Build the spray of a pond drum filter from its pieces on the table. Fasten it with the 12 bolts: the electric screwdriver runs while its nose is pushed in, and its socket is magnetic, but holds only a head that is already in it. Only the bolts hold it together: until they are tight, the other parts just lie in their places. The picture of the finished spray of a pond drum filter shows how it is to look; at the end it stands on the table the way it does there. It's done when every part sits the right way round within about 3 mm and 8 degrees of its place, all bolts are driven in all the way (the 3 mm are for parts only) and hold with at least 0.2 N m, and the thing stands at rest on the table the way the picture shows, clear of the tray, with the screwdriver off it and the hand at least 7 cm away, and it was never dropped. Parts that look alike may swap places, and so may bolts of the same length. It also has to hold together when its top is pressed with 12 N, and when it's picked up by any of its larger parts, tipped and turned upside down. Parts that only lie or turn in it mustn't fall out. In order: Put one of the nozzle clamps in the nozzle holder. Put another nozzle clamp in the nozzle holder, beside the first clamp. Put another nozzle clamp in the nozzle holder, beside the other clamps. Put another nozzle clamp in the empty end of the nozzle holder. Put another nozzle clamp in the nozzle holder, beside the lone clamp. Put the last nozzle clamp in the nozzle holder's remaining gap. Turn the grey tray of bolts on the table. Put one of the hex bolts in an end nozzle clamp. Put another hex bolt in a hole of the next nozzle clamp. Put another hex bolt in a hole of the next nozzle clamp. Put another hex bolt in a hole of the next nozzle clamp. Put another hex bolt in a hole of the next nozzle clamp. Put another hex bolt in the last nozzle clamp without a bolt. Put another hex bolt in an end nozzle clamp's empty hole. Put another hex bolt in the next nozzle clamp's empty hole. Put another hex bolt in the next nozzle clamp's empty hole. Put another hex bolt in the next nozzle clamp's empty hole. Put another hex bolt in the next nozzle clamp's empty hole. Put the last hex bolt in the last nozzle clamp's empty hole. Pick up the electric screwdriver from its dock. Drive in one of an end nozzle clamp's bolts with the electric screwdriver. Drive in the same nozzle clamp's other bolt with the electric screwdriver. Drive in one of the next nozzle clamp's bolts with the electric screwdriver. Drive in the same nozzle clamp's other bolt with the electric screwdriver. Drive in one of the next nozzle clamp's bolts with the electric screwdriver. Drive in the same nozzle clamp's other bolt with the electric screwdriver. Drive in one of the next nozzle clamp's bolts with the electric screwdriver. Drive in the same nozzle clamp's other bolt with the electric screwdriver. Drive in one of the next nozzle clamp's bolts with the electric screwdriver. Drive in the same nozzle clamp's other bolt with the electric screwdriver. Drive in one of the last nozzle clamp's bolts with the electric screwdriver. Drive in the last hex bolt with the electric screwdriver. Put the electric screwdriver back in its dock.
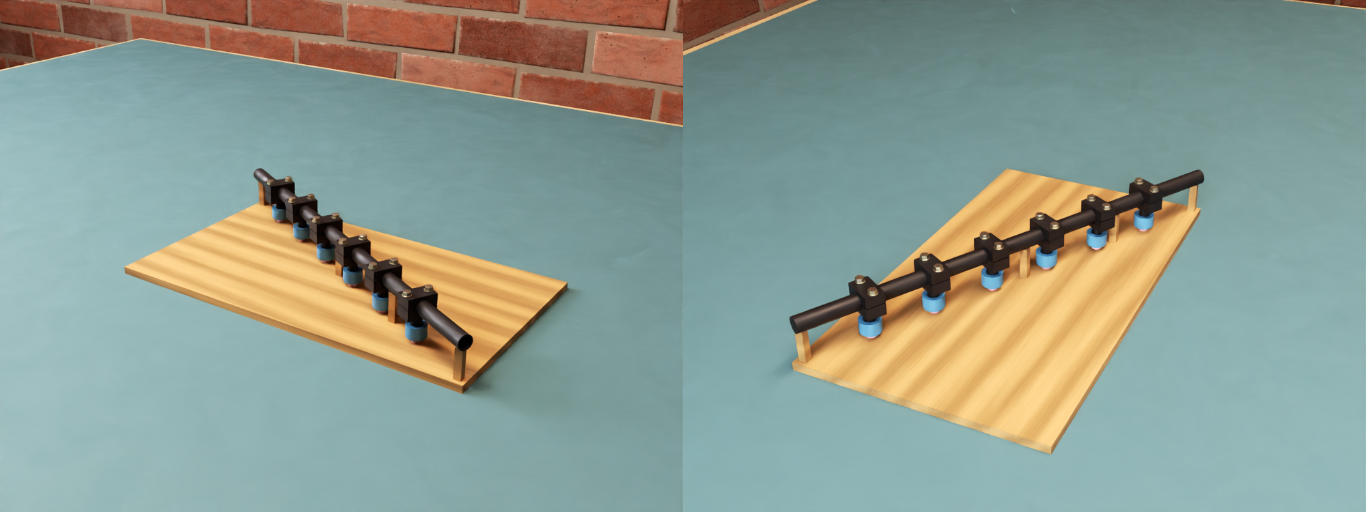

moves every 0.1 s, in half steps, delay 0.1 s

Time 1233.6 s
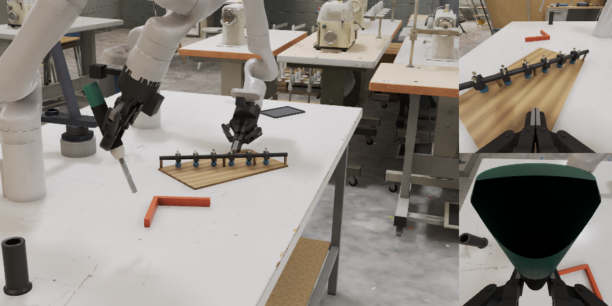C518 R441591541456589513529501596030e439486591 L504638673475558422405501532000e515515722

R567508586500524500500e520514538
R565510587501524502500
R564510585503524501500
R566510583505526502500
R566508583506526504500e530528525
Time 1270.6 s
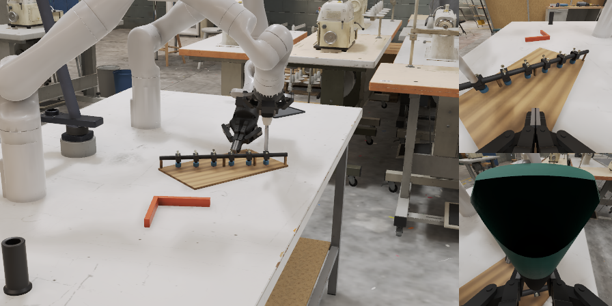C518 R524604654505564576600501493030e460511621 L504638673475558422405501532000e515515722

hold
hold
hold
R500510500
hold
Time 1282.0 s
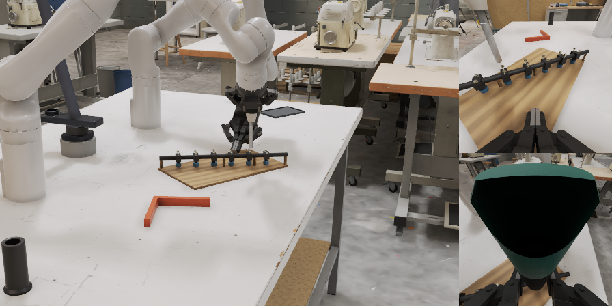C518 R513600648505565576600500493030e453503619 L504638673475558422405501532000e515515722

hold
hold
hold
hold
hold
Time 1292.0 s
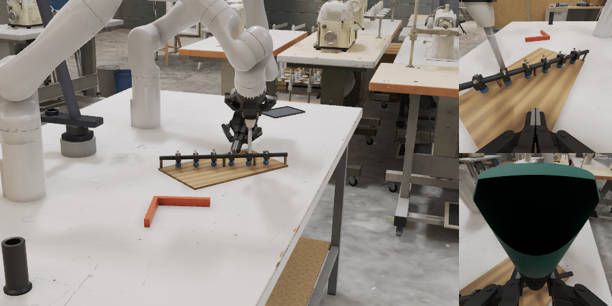C518 R513604649505564576600500493030e455505619 L504638673475558422405501532000e515515722

hold
hold
hold
hold
R499510498
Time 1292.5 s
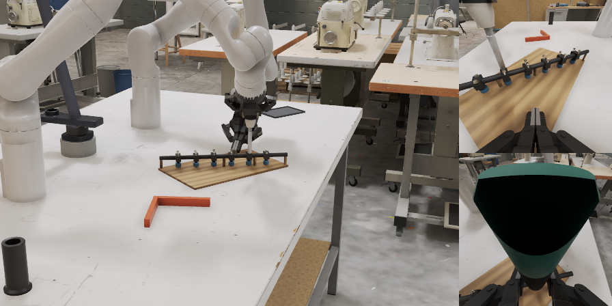C518 R513605649505565576600500493030e455505620 L504638673475558422405501532000e515515722

hold
hold
hold
hold
hold
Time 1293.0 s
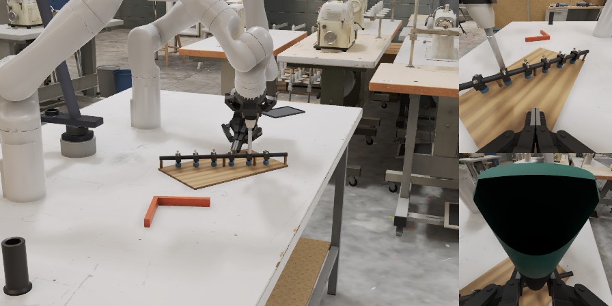C518 R513605649505564576600500493030e455505619 L504638673475558422405501532000e515515722

R498510501
hold
R499510503
hold
R498510501
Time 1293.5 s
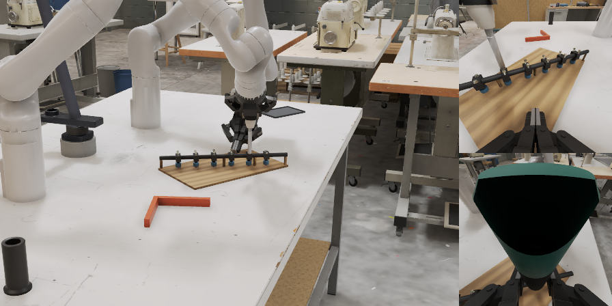C518 R513605649505565576600500493030e455505620 L504638673475558422405501532000e515515722

hold
hold
R498508501
hold
hold
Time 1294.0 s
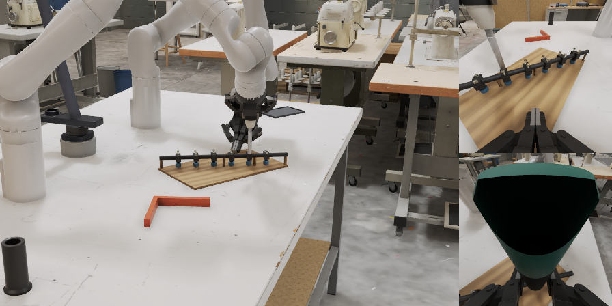C518 R513605649505565576600500493030e455505619 L504638673475558422405501532000e515515722

hold
hold
hold
hold
hold
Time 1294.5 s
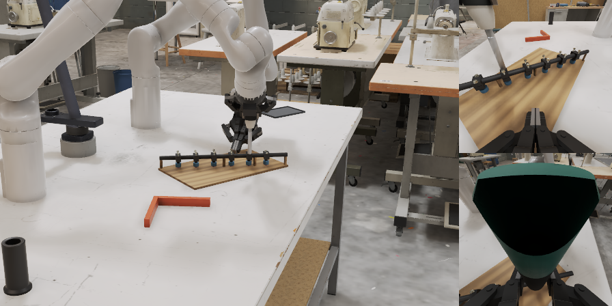C518 R513605649505565576600500493030e455505620 L504638673475558422405501532000e515515722

hold
hold
hold
hold
hold
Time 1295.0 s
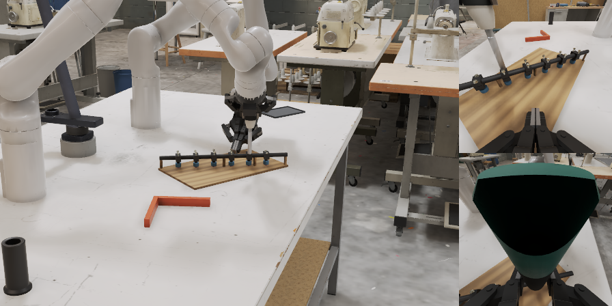C518 R513605649505565576600500493030e455505620 L504638673475558422405501532000e515515722

hold
hold
hold
hold
hold
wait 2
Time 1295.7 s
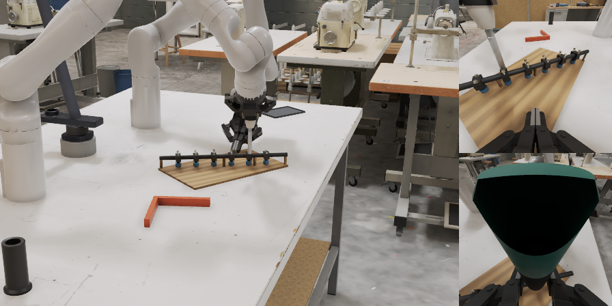C518 R513605649505565576600500493030e455505620 L504638673475558422405501532000e515515722

hold
hold
hold
hold
hold
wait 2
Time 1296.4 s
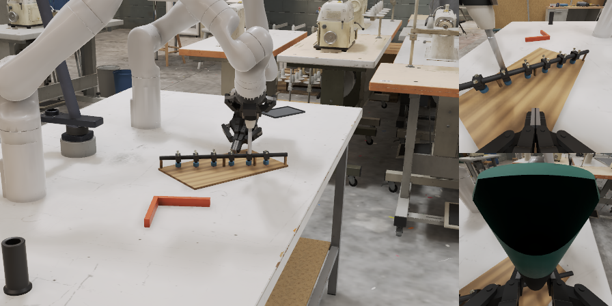C518 R513605649505565576600500493030e455505620 L504638673475558422405501532000e515515722

hold
hold
hold
R498506501
R499502503
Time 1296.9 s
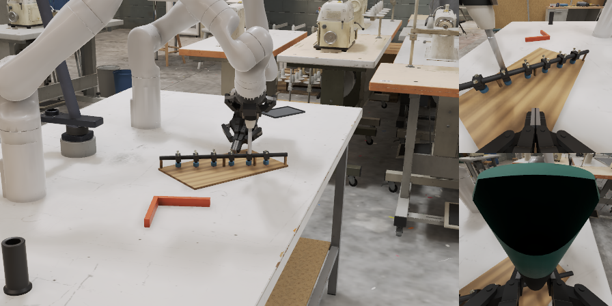C518 R513605649505565576600500493030e455505620 L504638673475558422405501532000e515515722

R499496503
R499490503
R499484503
R499474503
R497470510
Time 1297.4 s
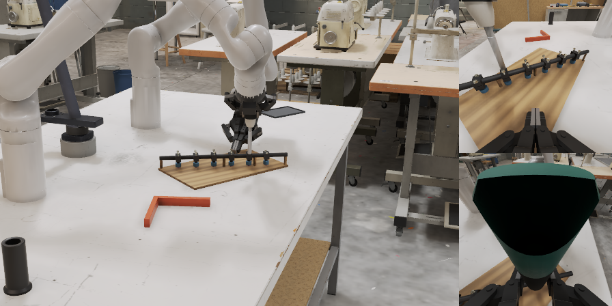C518 R513603649506565576600500493030e454504620 L504638673475558422405501532000e515515722

R497486514
R498496518e495500515
R500496517
R500498511
R499500504
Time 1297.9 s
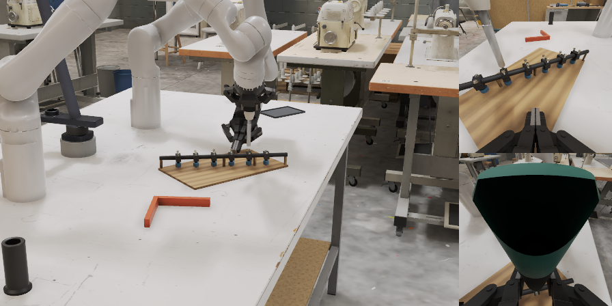C518 R512600653505565576600500493030e452502622 L504638673475558422405501532000e515515722

hold
hold
hold
hold
hold
hold
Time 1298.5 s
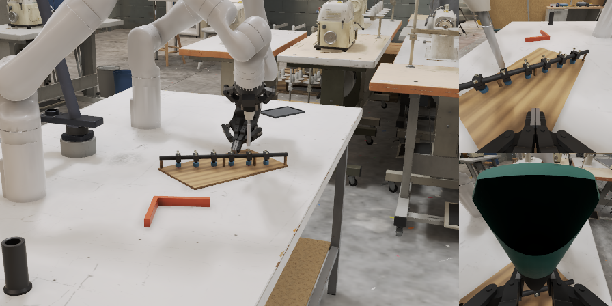C518 R512600653505565576600500493030e452502622 L504638673475558422405501532000e515515722

hold
hold
hold
hold
hold
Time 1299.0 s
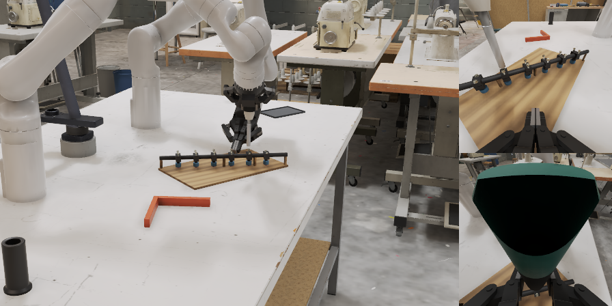C518 R512600653505565576600500493030e452502622 L504638673475558422405501532000e515515722

hold
hold
hold
hold
hold
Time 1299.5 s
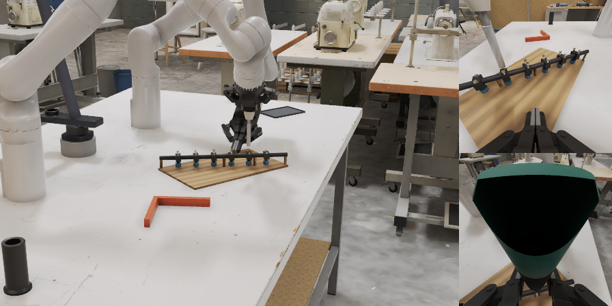C518 R512600653505565576600500493030e452502622 L504638673475558422405501532000e515515722

hold
hold
hold
hold
hold
hold
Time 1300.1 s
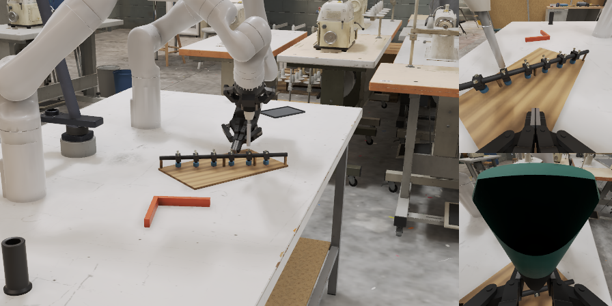C518 R512600653505565576600500493030e452502622 L504638673475558422405501532000e515515722

hold
hold
hold
hold
hold
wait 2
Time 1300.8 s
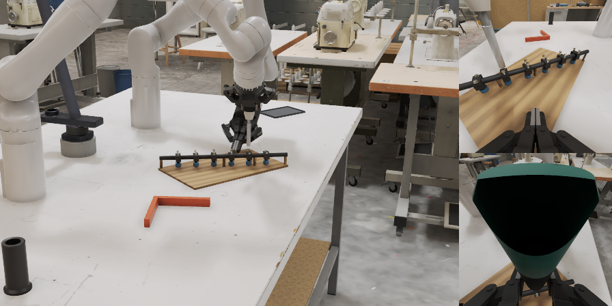C518 R512600653505565576600500493030e452502622 L504638673475558422405501532000e515515722

hold
hold
hold
hold
hold
hold
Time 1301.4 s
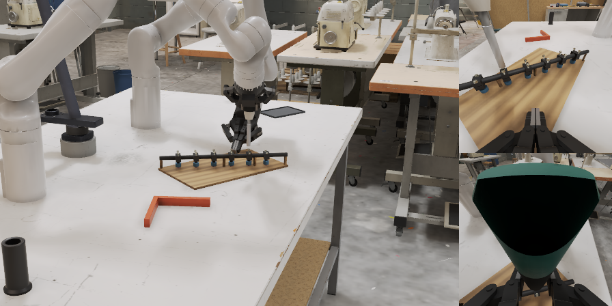C518 R512600653505565576600500493030e452502622 L504638673475558422405501532000e515515722

hold
hold
hold
hold
hold
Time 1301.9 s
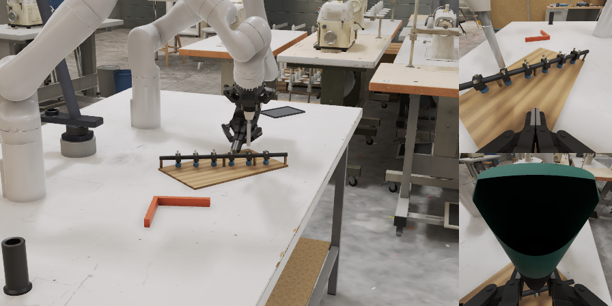C518 R512600653505565576600500493030e452502622 L504638673475558422405501532000e515515722

hold
hold
hold
hold
hold
hold
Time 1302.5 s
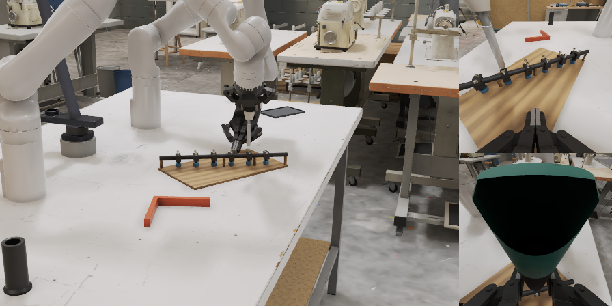C518 R512600653505565576600500493030e452502622 L504638673475558422405501532000e515515722

hold
hold
hold
hold
hold
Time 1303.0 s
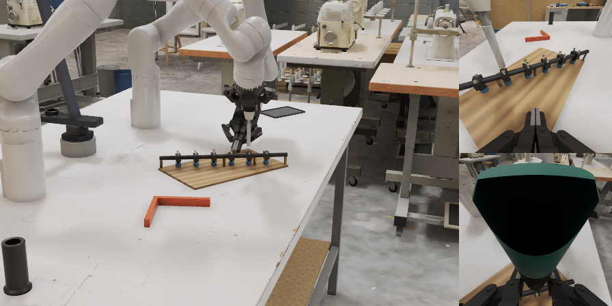C518 R512600653505565576600500493030e452502622 L504638673475558422405501532000e515515722

hold
hold
hold
hold
hold
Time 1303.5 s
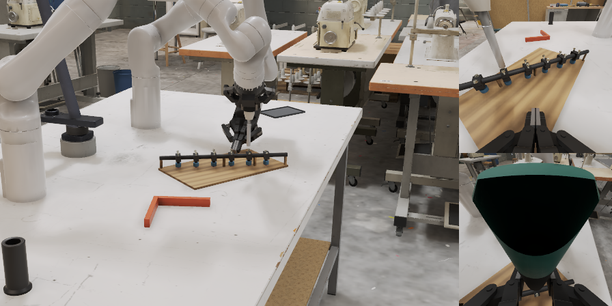C518 R512600653505565576600500493030e452502622 L504638673475558422405501532000e515515722

hold
hold
hold
hold
hold
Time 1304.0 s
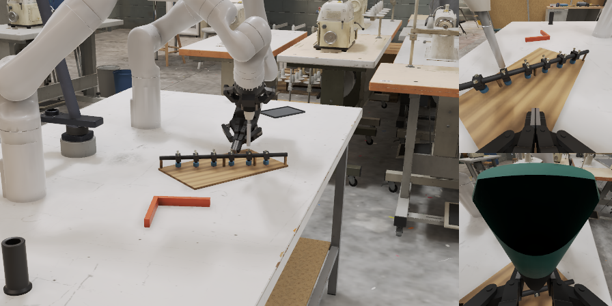C518 R512600653505565576600500493030e452502622 L504638673475558422405501532000e515515722

hold
hold
hold
R500502500
R502504499
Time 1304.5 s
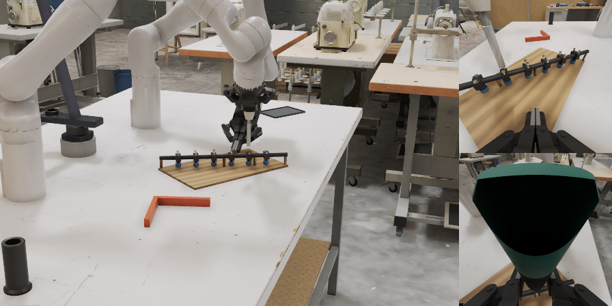C518 R512600653505565576600500493030e452502622 L504638673475558422405501532000e515515722

R502508499
R504508499
R502506499
R501504497
R499502498
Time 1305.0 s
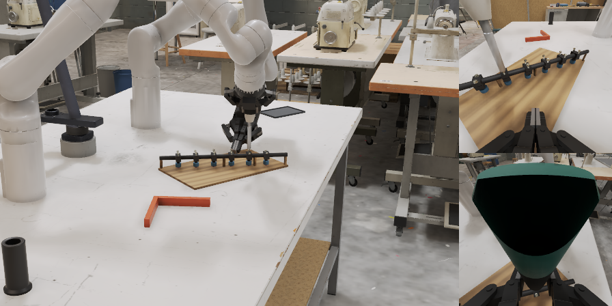C518 R512602653505565576600500493030e453503622 L504638673475558422405501532000e515515722

R499504498
hold
R499504498
hold
R497504499
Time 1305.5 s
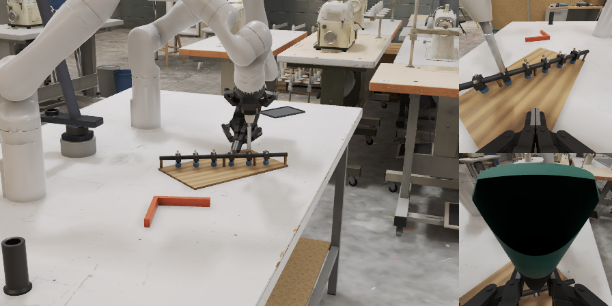C518 R512602653505565576600500493030e453503622 L504638673475558422405501532000e515515722

hold
hold
R500504500
hold
hold
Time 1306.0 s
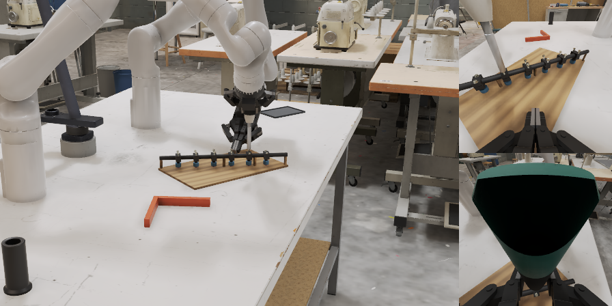C518 R512602653506564576600500493030e453503622 L504638673475558422405501532000e515515722

hold
hold
hold
hold
hold
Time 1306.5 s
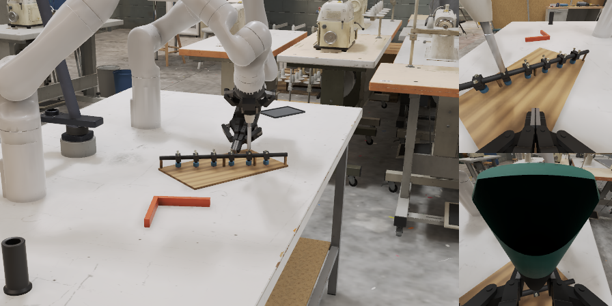C518 R512602653506565576600500493030e453503622 L504638673475558422405501532000e515515722

hold
hold
hold
hold
hold
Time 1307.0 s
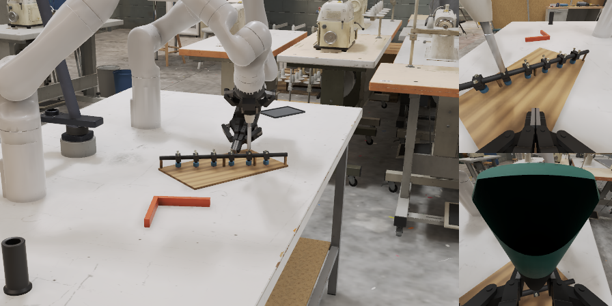C518 R512602653506565576600500493030e453503622 L504638673475558422405501532000e515515722

hold
hold
hold
hold
hold
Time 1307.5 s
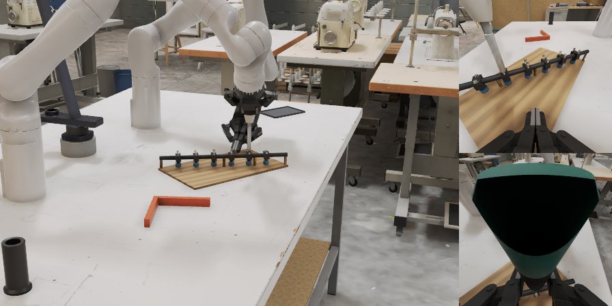C518 R512602653506565576600500493030e453503622 L504638673475558422405501532000e515515722

hold
hold
hold
hold
hold
hold
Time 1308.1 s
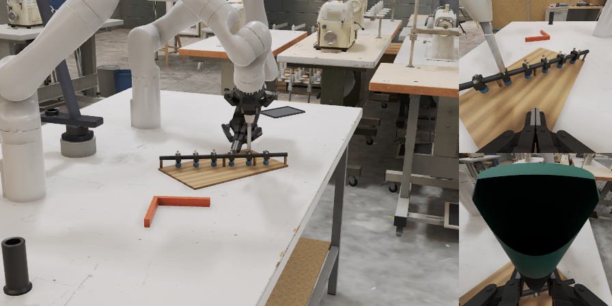C518 R512602653506565576600500493030e453503622 L504638673475558422405501532000e515515722

hold
hold
hold
hold
hold
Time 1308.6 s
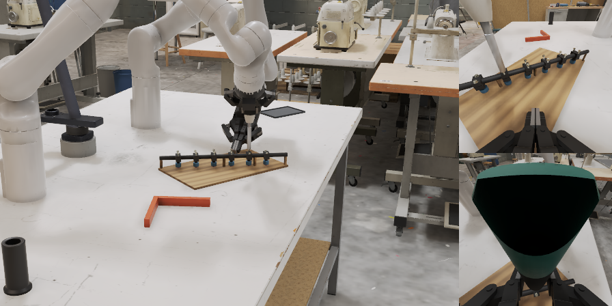C518 R512602653506565576600500493030e453503622 L504638673475558422405501532000e515515722

hold
hold
hold
hold
R498506501
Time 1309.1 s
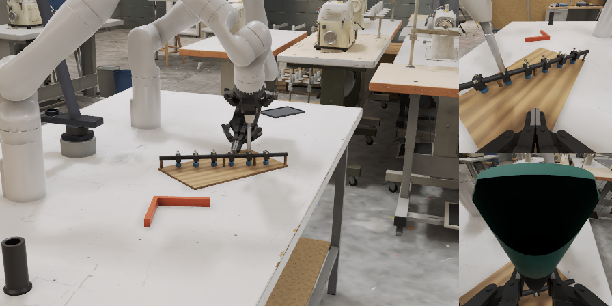C518 R512602653506565576600500493030e453503622 L504638673475558422405501532000e515515722

hold
R498506501
R498508501
hold
R499510498
R499512498
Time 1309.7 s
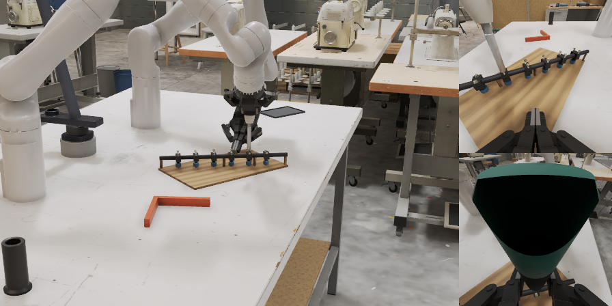C518 R512603653506565576600499493030e453503622 L504638673475558422405501532000e515515722

hold
hold
R499508498
hold
hold
